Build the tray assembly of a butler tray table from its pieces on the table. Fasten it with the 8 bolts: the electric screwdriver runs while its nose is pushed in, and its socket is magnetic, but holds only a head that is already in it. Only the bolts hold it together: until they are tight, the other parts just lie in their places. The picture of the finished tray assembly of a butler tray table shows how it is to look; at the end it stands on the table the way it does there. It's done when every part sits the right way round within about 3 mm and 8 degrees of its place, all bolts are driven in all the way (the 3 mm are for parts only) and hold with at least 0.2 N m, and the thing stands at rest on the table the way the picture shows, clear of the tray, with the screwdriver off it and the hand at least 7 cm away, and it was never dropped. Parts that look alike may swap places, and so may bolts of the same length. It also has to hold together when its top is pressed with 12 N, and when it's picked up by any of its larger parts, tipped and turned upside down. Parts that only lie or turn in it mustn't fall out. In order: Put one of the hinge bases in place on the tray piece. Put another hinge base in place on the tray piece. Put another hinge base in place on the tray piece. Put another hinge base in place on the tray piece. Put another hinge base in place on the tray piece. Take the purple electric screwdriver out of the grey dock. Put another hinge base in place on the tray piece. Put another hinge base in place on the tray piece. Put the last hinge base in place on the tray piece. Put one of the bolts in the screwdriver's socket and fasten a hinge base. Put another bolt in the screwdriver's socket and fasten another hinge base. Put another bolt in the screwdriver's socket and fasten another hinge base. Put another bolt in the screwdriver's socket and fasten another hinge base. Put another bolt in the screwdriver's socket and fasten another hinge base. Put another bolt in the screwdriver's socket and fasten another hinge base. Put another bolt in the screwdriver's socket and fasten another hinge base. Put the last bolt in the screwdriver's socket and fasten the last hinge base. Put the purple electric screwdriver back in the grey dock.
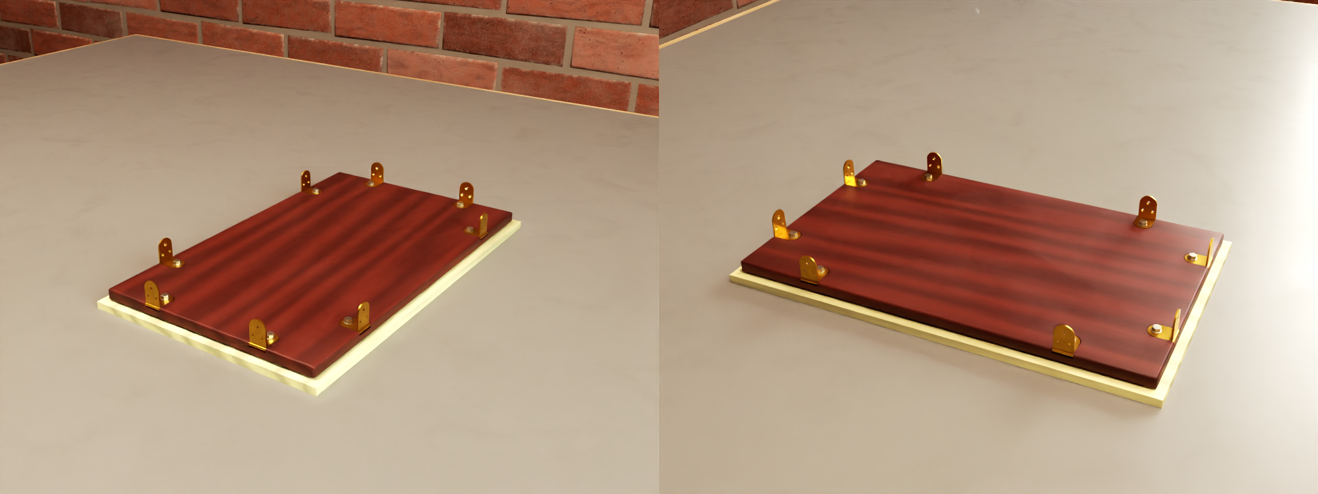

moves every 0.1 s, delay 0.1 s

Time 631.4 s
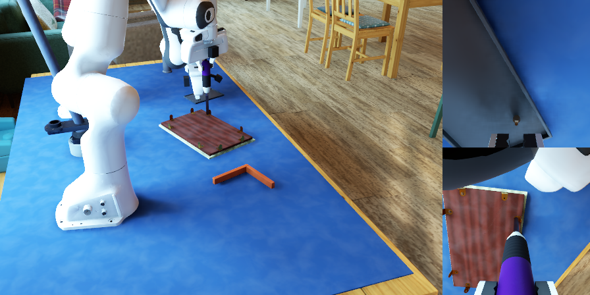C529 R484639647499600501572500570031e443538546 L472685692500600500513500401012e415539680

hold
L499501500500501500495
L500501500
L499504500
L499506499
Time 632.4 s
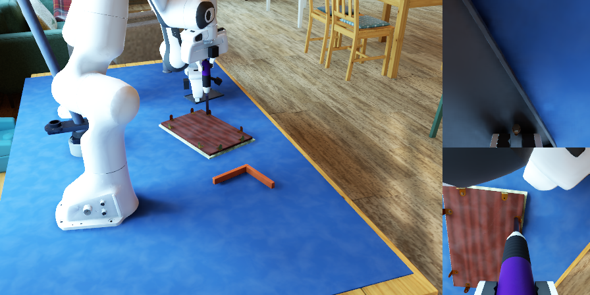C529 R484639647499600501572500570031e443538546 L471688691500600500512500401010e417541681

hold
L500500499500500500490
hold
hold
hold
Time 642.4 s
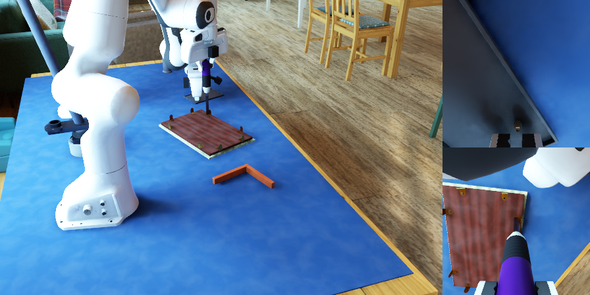C529 R484639647499600501572500570031e443538546 L471688692500600500508500400010e416540682

L500502500
hold
L499500500
L499500500500500500490
hold
hold
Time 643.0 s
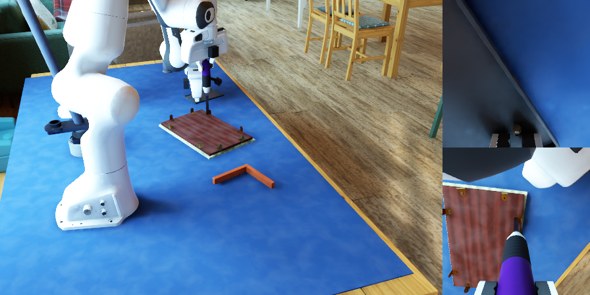C529 R484639647499600501572500570031e443538546 L471688692500600500508500400010e417541682

hold
hold
hold
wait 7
L500500500500500500514
L500500500500500500510
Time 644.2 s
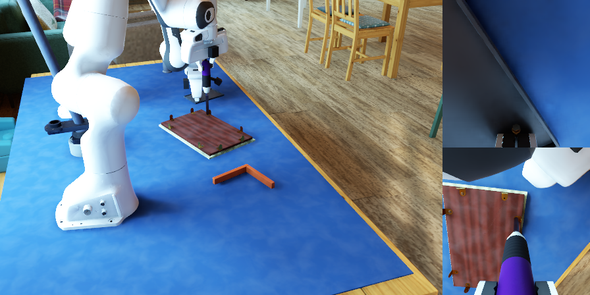C529 R484639647499600501572500570031e443538546 L471688692500600500508500400002e417541682

hold
hold
hold
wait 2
L501498499
L501496499
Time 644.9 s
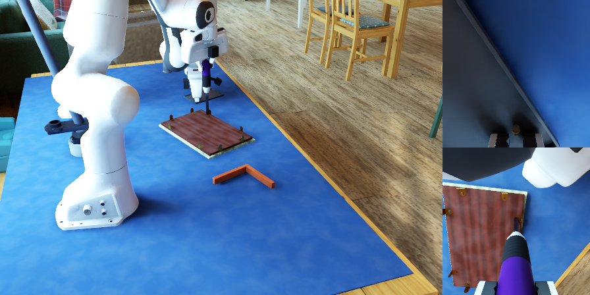C529 R484639647499600501572500570031e443538546 L471688692500600500508500400012e417541682

L501493499
L499492500
L499493501
hold
hold
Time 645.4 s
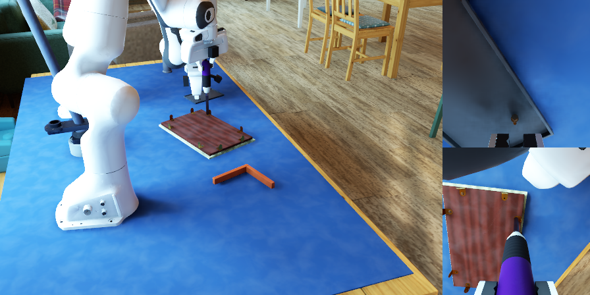C529 R484639647499600501572500570031e443538546 L471685692500600500508500400012e414539681

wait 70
L500500500500499500503
L501501500500498500500
L501502500500498500500
L500502500500499500497
L500502500
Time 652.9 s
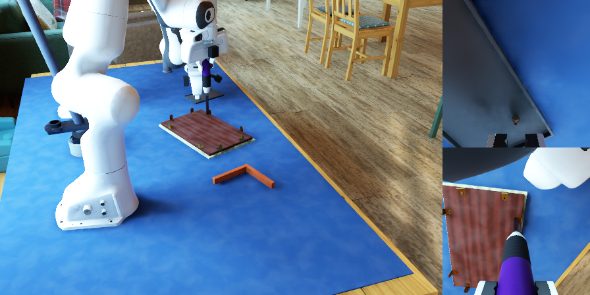C529 R484639647499600501572500569031e443538546 L471685692500600500510500400015e415539681

L499504500
L499506500
L500505500
L501503500
hold
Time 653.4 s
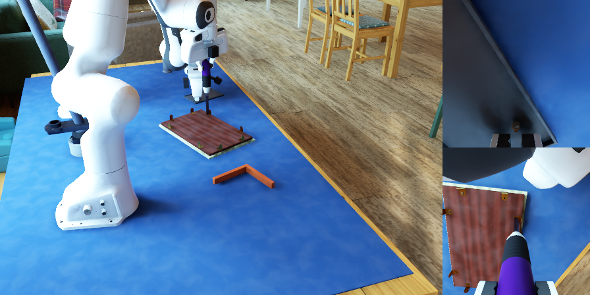C529 R484639647499600501572500570031e443538546 L471688692500600500510500400009e416541682

L500501500
hold
L500501501500500500491
hold
hold
hold
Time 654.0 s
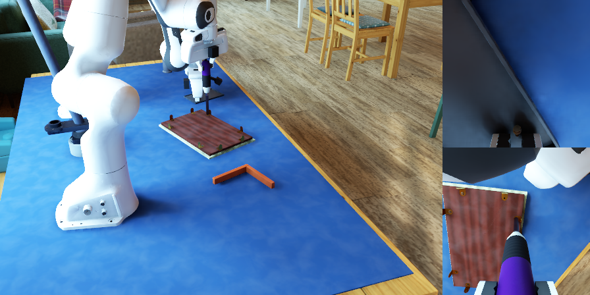C529 R484639647499600501572500570031e443538546 L471688692500600500510500400007e417541682

hold
hold
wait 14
R500501500 L500499500
R500503500 L500497500
R500504500 L500496500501502500500
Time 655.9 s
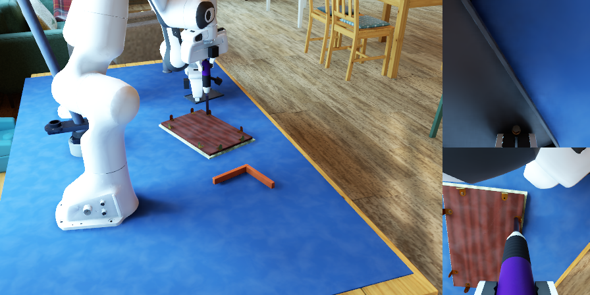C529 R484639647499600501572500569031e443538546 L471688692500600500510500400002e417541682

R500505499 L500497500501507500500
R500505499 L500498500500513500500
L501498500500516500500
R500505500 L501498500500518500500
L500498500500518500500
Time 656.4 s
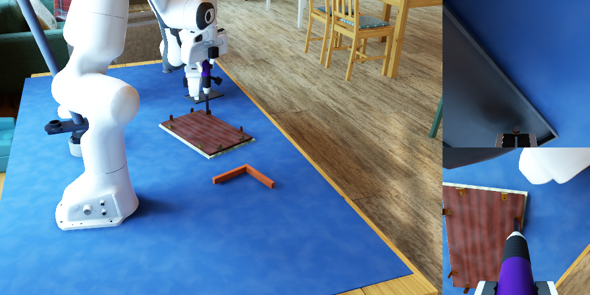C529 R484640647499600501572500570031e443538546 L471687692500600500493500400002e416540682

R499505500 L499498501499518500500
R500505499 L500498500499518500500
L500499501500518500500
L501499500500518500500
L501499501500518500500
